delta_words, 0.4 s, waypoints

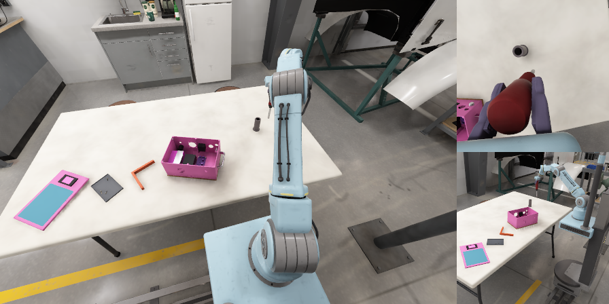R 254 489 815, -3 93 37, 99 -1 10, 34. Base. Camera 1568, 0 78 63, 100 0 0

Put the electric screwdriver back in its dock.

R left 46 down 32 away 45 tipaway 4 tipleft 1 close 34
